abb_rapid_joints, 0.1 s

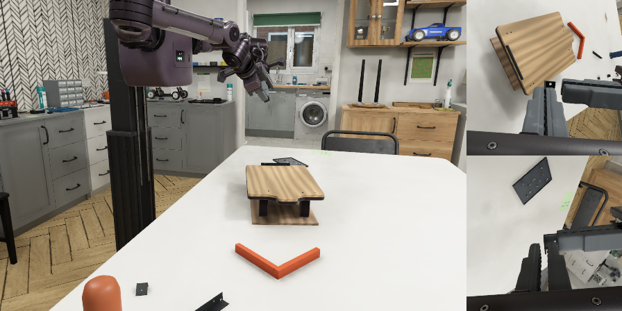R joints 97 63 -103 129 -33 1 144, 448 -35 309, 29 70 -65, -30 71 64, 7. L joints 90 58 -97 127 -34 -4 -34, 449 9 305, 30 -71 -64, -28 -70 65, 1. Torso joints 776. Base. Camera 663 -1196 395, -26 93 -25, 96 27 1
T_ROB_R: MoveAbsJ [97.2,62.9,-103.0,128.6,-32.9,0.6,144.1], vmax, fine, tool0;
T_ROB_R: g_MoveTo 6.9;
T_ROB_L: MoveAbsJ [90.4,58.2,-96.7,127.2,-34.4,-3.7,-34.2], vmax, fine, tool0;
T_ROB_L: g_MoveTo 0.8;
Set_torso [775.6];
Set_base [0.0,0.0,0.0];

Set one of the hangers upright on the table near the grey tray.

T_ROB_R: MoveAbsJ [99.6,68.4,-101.3,131.6,-36.0,4.2,144.5], vmax, fine, tool0;
T_ROB_R: g_MoveTo 9.0;
T_ROB_L: MoveAbsJ [90.3,58.0,-96.6,127.0,-34.7,-3.5,-33.1], vmax, fine, tool0;
T_ROB_L: g_MoveTo 0.3;
